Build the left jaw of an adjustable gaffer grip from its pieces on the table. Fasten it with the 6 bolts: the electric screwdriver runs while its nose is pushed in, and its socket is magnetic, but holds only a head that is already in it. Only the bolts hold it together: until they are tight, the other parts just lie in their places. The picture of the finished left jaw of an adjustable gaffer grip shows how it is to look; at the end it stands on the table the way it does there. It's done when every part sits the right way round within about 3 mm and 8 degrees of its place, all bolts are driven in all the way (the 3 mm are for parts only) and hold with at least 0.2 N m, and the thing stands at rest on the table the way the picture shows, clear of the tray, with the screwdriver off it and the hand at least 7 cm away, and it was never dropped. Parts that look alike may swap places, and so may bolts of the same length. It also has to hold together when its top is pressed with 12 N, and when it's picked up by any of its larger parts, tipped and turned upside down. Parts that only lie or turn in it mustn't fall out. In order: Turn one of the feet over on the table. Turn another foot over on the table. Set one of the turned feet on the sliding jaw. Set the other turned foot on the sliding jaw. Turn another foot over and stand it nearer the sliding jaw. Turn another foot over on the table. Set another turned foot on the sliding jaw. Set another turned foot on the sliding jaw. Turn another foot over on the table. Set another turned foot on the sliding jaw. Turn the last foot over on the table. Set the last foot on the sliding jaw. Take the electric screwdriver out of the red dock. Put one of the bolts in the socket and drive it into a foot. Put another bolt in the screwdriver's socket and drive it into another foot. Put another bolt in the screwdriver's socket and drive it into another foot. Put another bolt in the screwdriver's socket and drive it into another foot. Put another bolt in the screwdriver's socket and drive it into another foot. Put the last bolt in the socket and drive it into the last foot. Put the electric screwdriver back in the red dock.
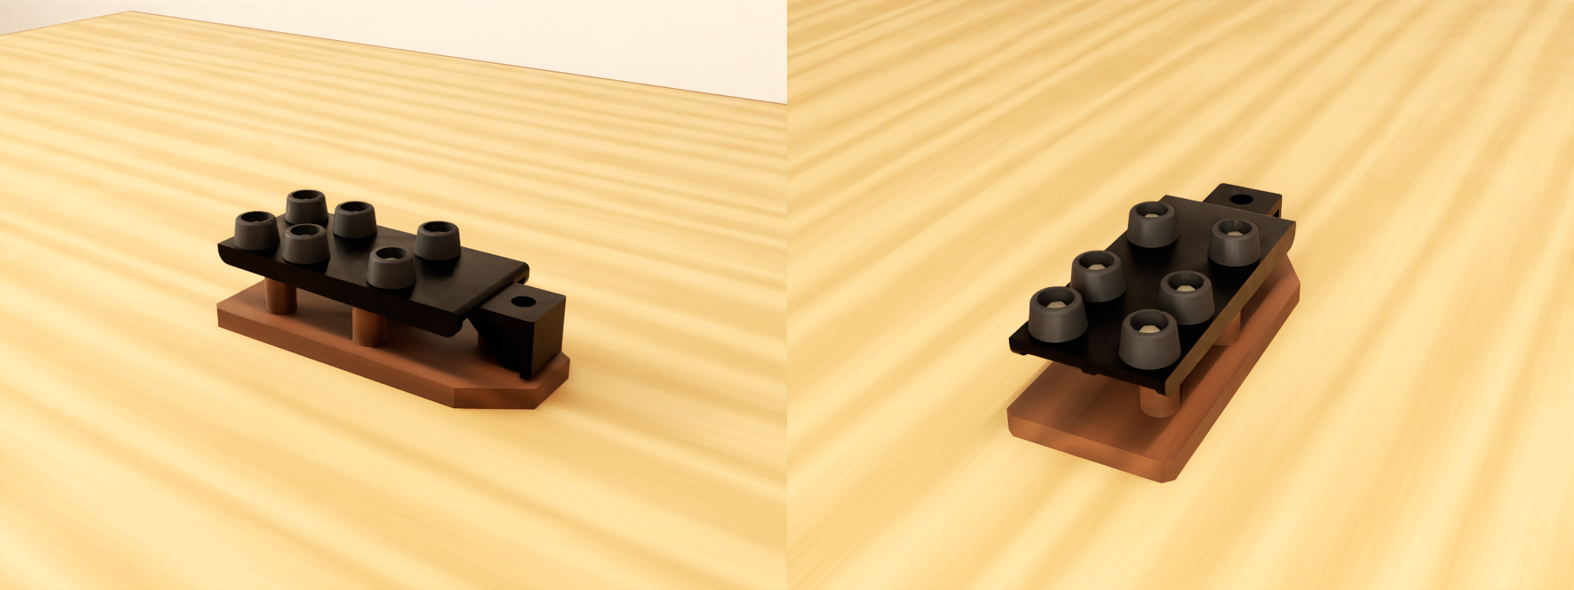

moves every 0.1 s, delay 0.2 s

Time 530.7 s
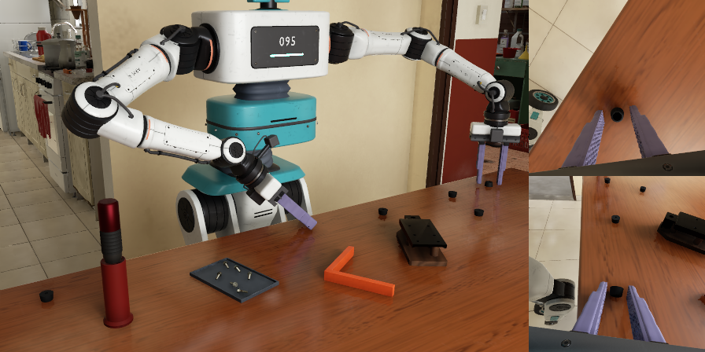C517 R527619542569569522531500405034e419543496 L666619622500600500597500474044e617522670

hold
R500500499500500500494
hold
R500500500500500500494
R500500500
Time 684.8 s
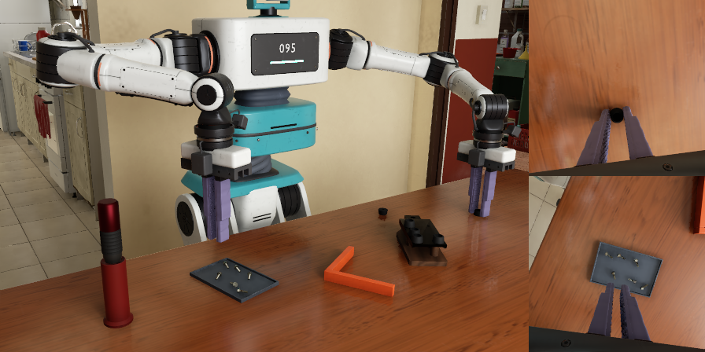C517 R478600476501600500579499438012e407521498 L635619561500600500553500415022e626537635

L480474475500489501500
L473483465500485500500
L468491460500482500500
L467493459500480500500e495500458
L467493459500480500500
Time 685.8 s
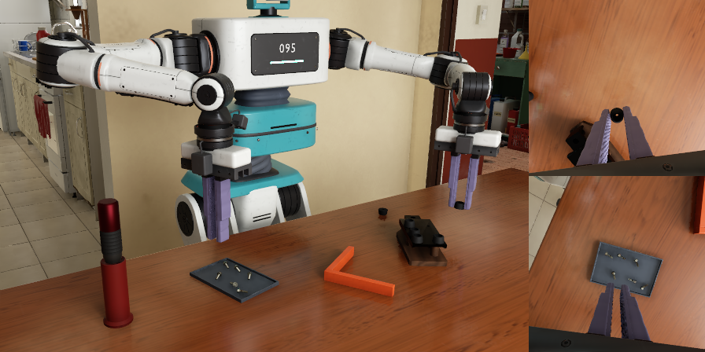C517 R478600476501600500579499438012e407521498 L607604526499600500590501457022e619536597

L469494460499481499500
L472496464499483500500
L478501472499487500500
L488508484499493500500
L496511494
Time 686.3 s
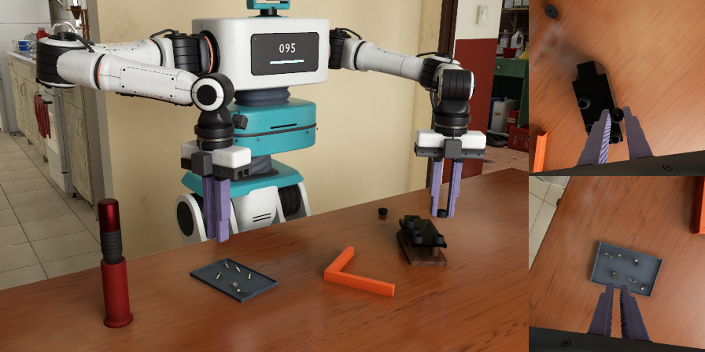C517 R478600476501600500579499438012e407521498 L590601505499600500599501490022e605536577

hold
L500502501
hold
hold
hold
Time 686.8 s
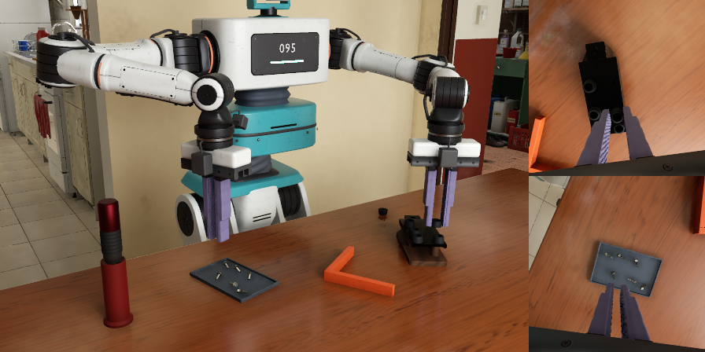C517 R478600476501600500579499438012e407521498 L588604503499600499600501494022e604537576

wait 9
L500504500500499500500
L500509500
L500512500500500499500
L500512500
L500508500
L500503500500500500515
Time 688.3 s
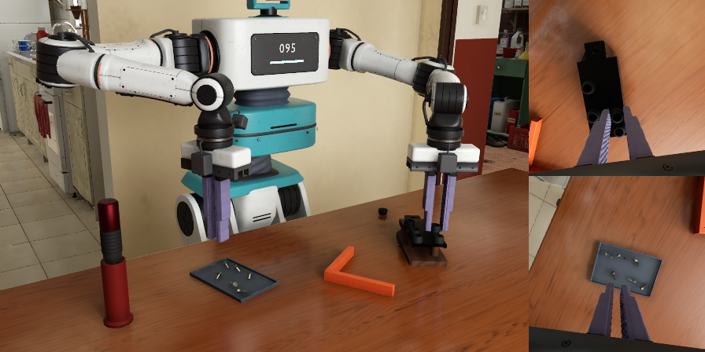C517 R478600476501600500579499438012e407521499 L588608503500600499600500494022e603539576

L500501500500500500507
hold
hold
L500500500500500500494
hold
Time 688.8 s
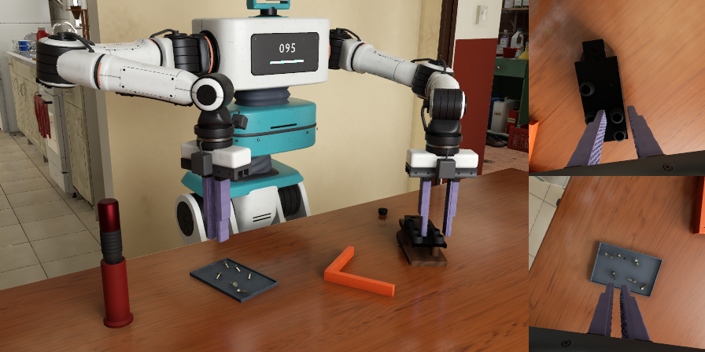C517 R478600476501600500579499438012e407521498 L588609503500600500600500494030e603539576

hold
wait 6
L500500500500500500503
hold
hold
hold
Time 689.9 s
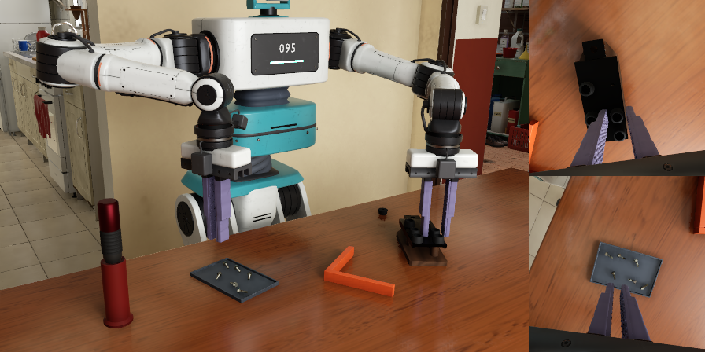C517 R478600476501600500579499438012e407521498 L588609503500600500600500494031e603539576

L500500500500500500496
hold
hold
hold
hold
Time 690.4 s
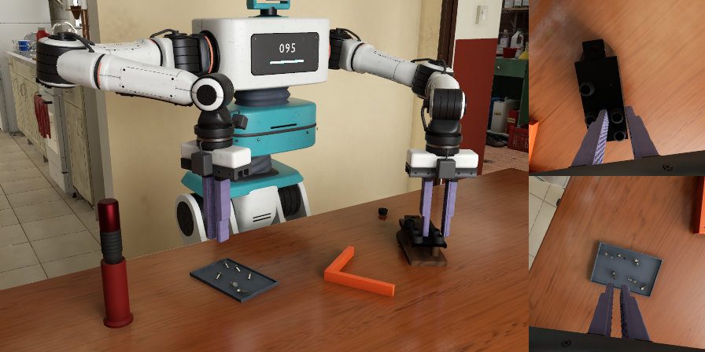C517 R478600476501600500579499438012e407521498 L588609503500600500600500494030e603539576

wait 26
L500499500
L500492501
L500484502499500500514
L498482512496504501500
L495485526492509501500
L493493538488513502500
L490502545486515503500
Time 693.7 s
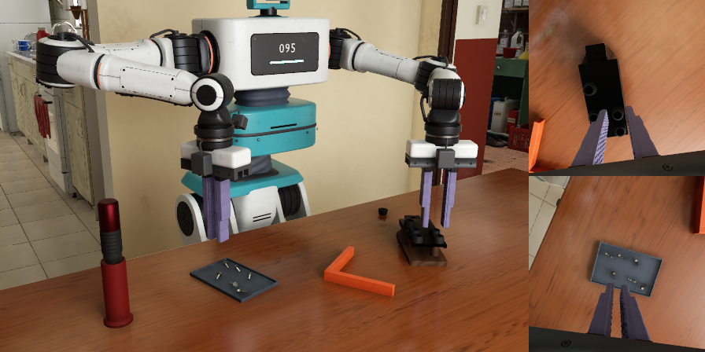C517 R478600476501600500579499438012e407521499 L587603506499600495599500490030e611538584

L489507548485515505500
L488507548485516506500
L488507549486517507500
L488508549486517507500
L488508550487516508500
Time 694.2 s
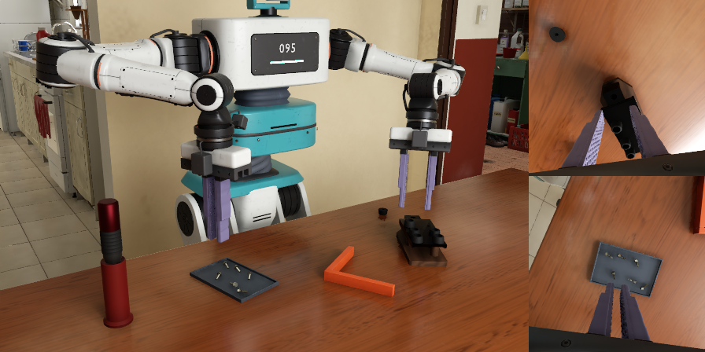C517 R478600476501600500579499438012e407521499 L582604531488594469593500462044e625542623

L488507550487516509500
L489506546488516510500
L490506541490514509500
L494508527493509506500
L498512514496505503500
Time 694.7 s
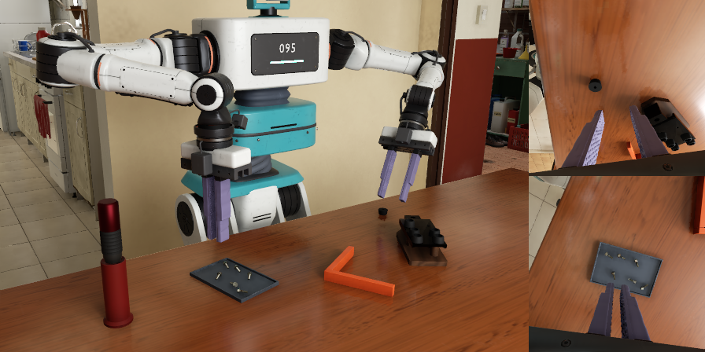C517 R478600476501600500579499438012e407521499 L576608558462581454577500437044e621534660

L500510505
hold
hold
hold
L500500500
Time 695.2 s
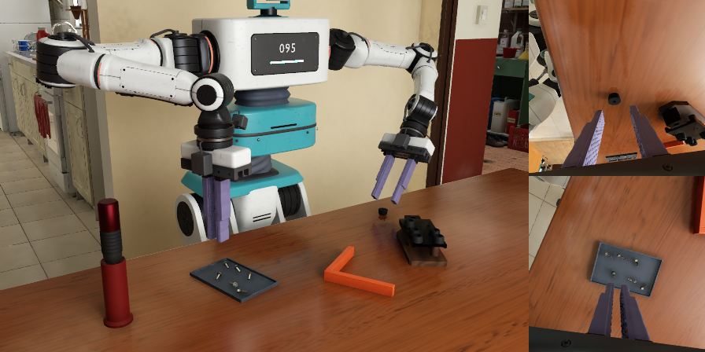C517 R478600476501600500579499438012e407521499 L575612563456576453573500432044e620533664

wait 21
L500501500
L500505500500501501500
L499510501
L499512501
L499512500
L500511500
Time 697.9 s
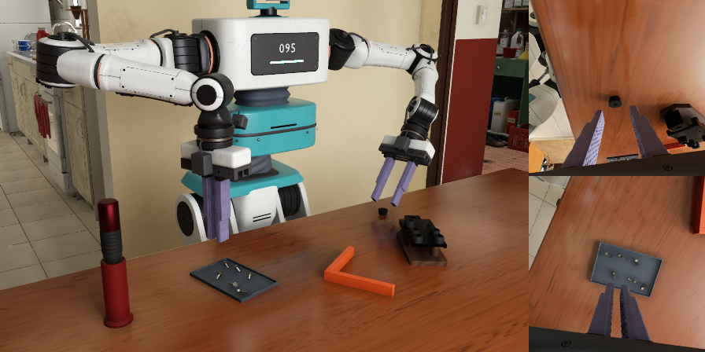C517 R478600476501600500579499438012e407521498 L575615564455576453572501431044e620534663

L501509500
hold
hold
L500500501500500500494
hold
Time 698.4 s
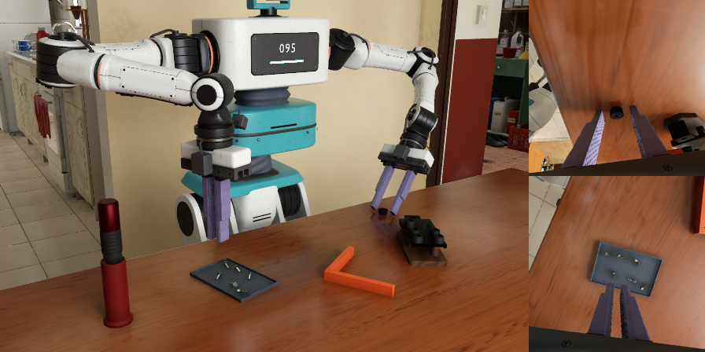C517 R478600476501600500579499438012e407521499 L575619563455576453572500431044e620536662

hold
hold
L500500500500500500494
hold
L500500500500500500494
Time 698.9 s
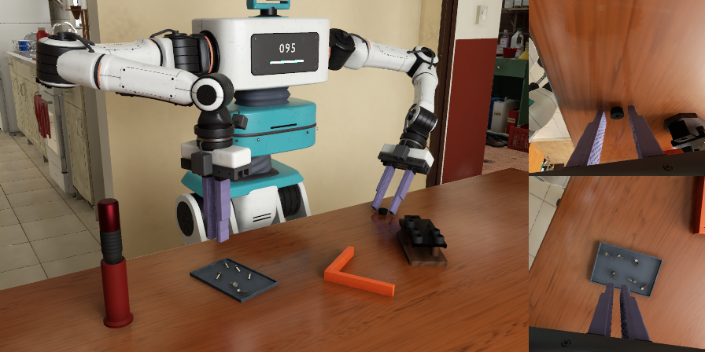C517 R478600476501600500579499438012e407521498 L575619564455576453572500431032e620536662

hold
L500500500500500500494
hold
L500500500500500500494
hold
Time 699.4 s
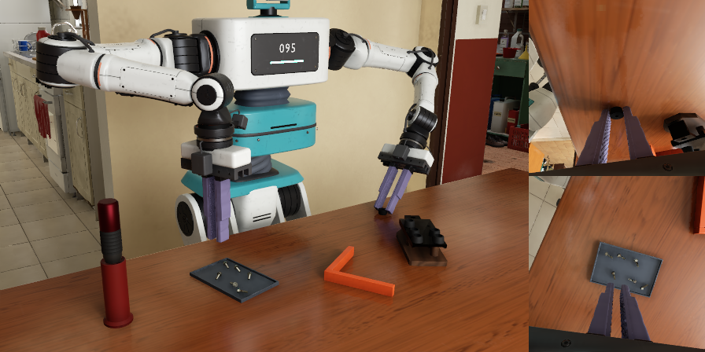C517 R478600476501600500579499438012e407521498 L575619564455576453572500431022e620536662

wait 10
L499499500502500499500
L499497500506500495500
L499495499510500490500
L499497500517500484500e510512465
Re500496500 L500500500523500479500
R500500500 L502500499526500476500
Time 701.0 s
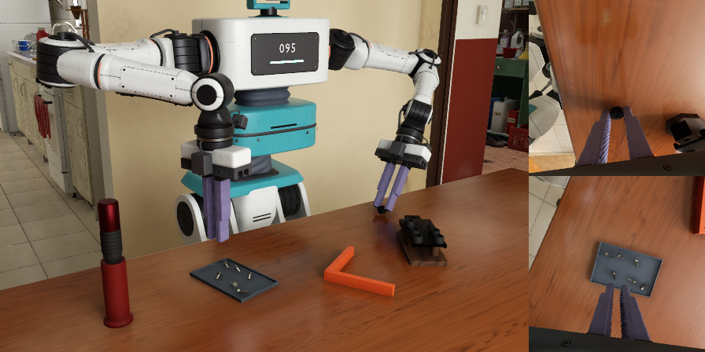C517 R478600476501600500579499438012e407521498 L574618564467588466572501431022e623539654

L503500500526500475500
L502501501526500475500
L501500501526500476500e481509409
L500500501526500476500e473495411
L500499501525501477500e466484418
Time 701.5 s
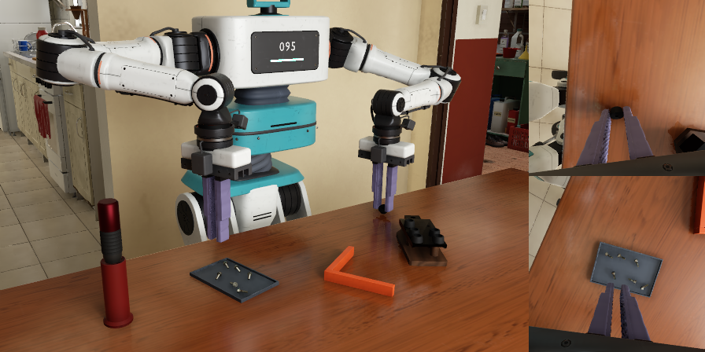C517 R478600476501600500579499438012e407520498 L575618564510599513573501432022e620547608

L500499501523501479500e462483431
L500500501518500483500e464488449
L500502500511500489500e475493470
L500504500504500496515
L500504500501500499512
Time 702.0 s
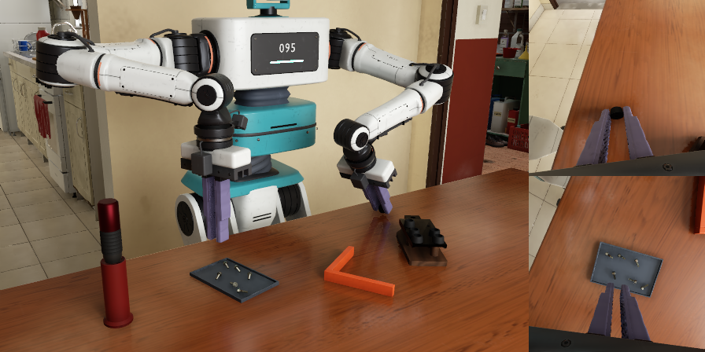C517 R478600476501600500579499438012e407521498 L575618564543578546573500432022e602541576

hold
hold
hold
hold
hold
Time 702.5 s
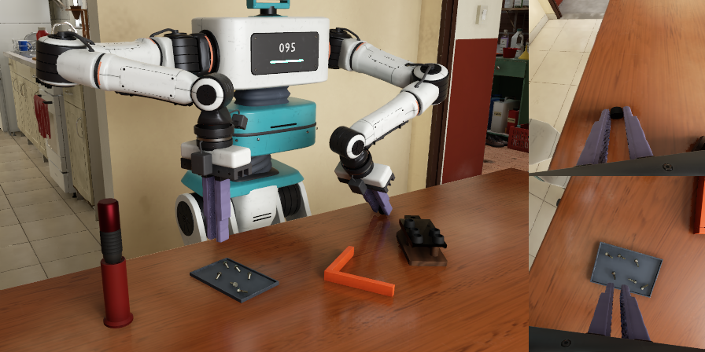C517 R478600476501600500579499438012e407521498 L575619564544576547573500432022e601541575

hold
hold
hold
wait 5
L500500500498500502500e503493501
L500500500493500507500
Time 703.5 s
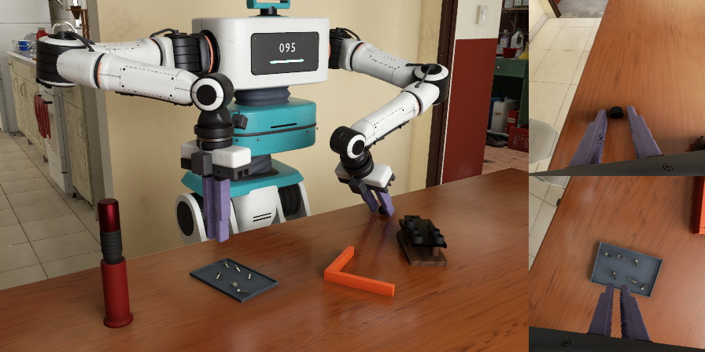C517 R478600476501600500579499438012e407521499 L575619564543577547573500432034e601541575

L500500500487500512500e527485524
L500500500482500517500
L500500500478500521500
L500499500476500523500
R500500500 L500499500476500523500
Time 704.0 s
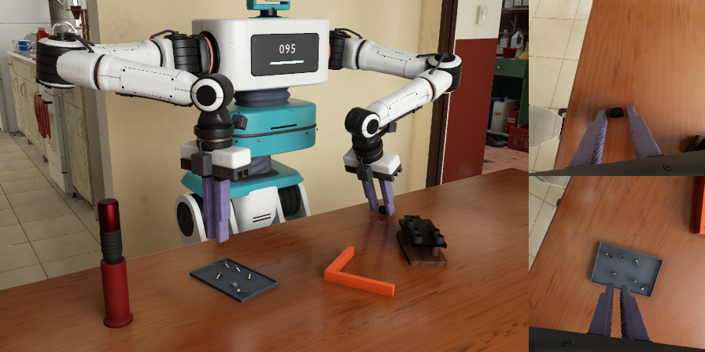C517 R478600476501600500579499438012e407521499 L575619564521595523573500431034e617534593

L499499500477500522500
L499499500477499523500
L499499500476500523500
L500499500476500522500
L500499500478500521500
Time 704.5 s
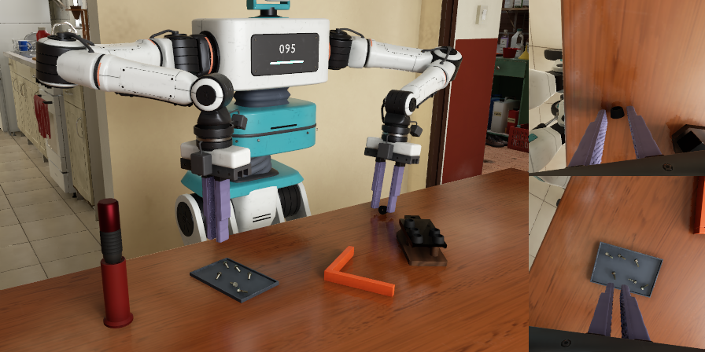C517 R478600476501600500579499438012e407521499 L575618564478595479572501431034e626534640

L500499500480500519500
L501499499483499515500
L502499499487499512500
L502500499492500507500
hold
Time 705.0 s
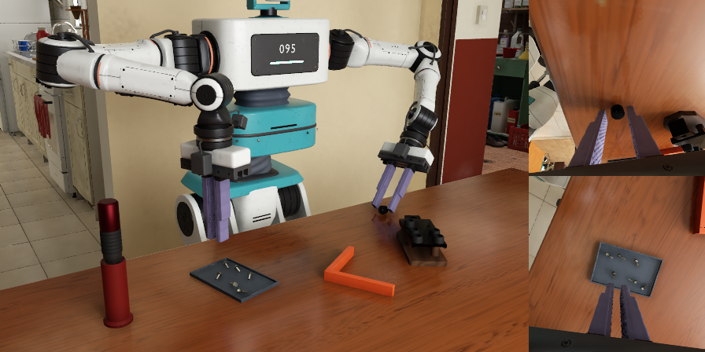C517 R478600476501600500579499438012e407521499 L575618564451571450573501431034e621532662

hold
hold
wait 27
L500501500
L500503501500501500494
L499503501
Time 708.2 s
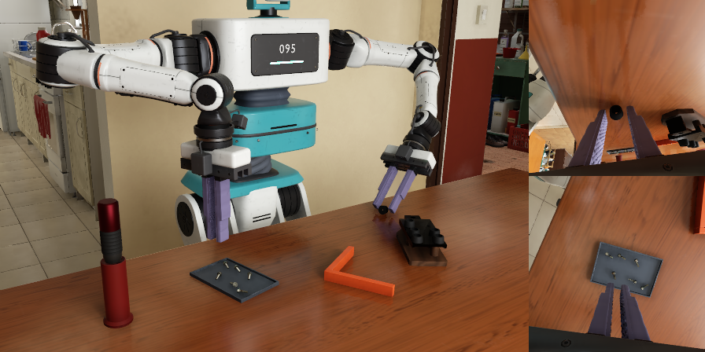C517 R478600476501600500579499438012e407521499 L575618564450569448572500431034e621532662

L499502500
L500501500500500500494
hold
L500500500500500500494
hold
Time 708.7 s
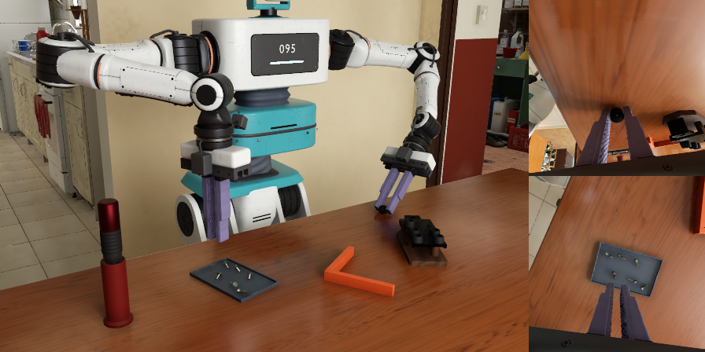C517 R478600476501600500579499438012e407521499 L575619564449569448572500430023e621532662

L500500500500500500494
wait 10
L499499500501500499500
L499496500505500496500
L499494500510501491500e505494490
L500497500514501486500
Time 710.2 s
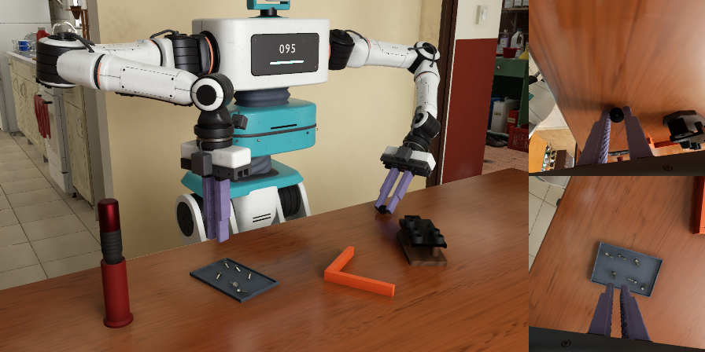C517 R478600476501600500579499438012e407521499 L575618564451572450572501430022e621532661

L501501500517500483500
L502502500520499481500
L502501500523499478500e513502432
L502501500524499477500
L502501500524499476500
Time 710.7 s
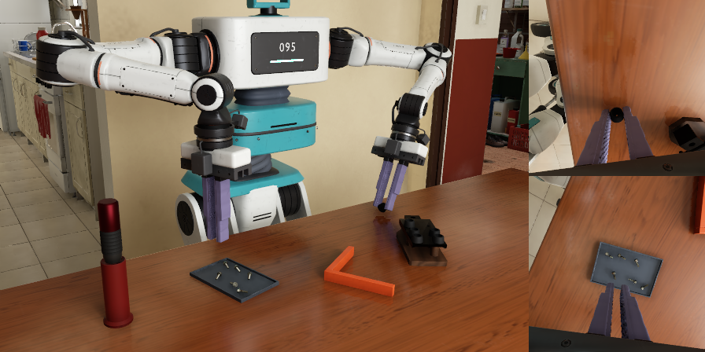C517 R478600476501600500579499438012e407520498 L575618564479596480571501430022e627532639

L501501501525500476500e486500407
L501500501525500477500
L501500501523500478500
L500500502520500480500
L499501502515500486500e472503457
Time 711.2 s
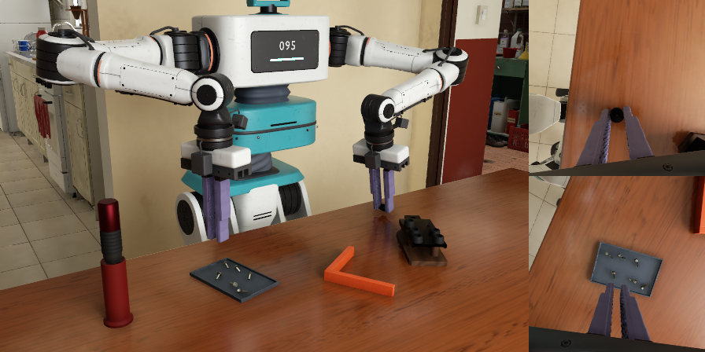C517 R478600476501600500579499438012e407520498 L576618564522595524572500431022e617533593

L499504501508501493515
L500504500503501497512e493498490
hold
hold
hold
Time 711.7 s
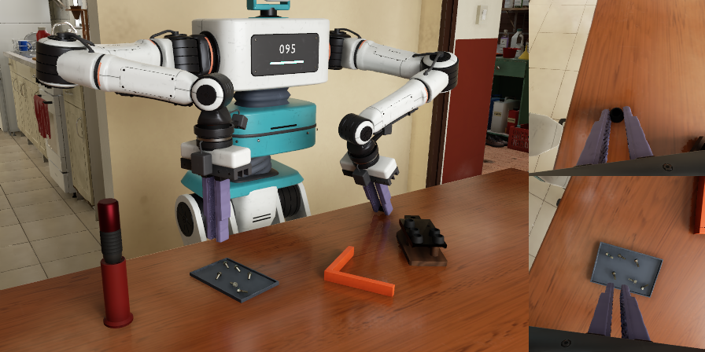C517 R478600476501600500579499438012e407521499 L576619565536586537572500430022e608534580

hold
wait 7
L500500500500500500510
L500500500495500504500
L500500499489500510500
L500500500484499517500
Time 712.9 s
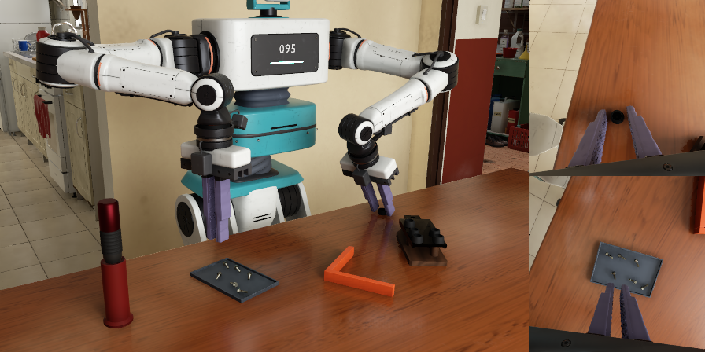C517 R478600476501600500579499438012e407521499 L575619565535586536572500430035e610533582

L500500500479500521500
L500500499480500519500
L499499499484500515500
L499499499491500509500
hold
